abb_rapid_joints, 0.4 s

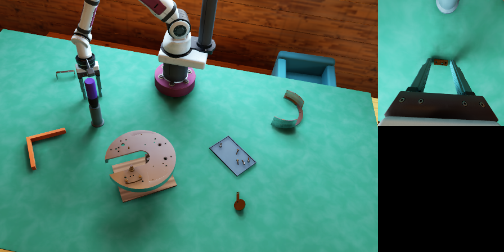R joints 68 39 120 17 28 54, 162 -298 13, 15 8 -99, 46 -89 0, 48. Camera 1067 175 1042, -63 -6 -77, -18 98 7
MoveAbsJ [68.3,39.1,120.2,17.5,27.6,54.3], vmax, fine, tool0;
g_MoveTo 48.0;

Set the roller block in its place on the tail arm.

MoveAbsJ [68.1,38.8,120.4,17.7,27.7,53.8], vmax, fine, tool0;
g_MoveTo 8.0;
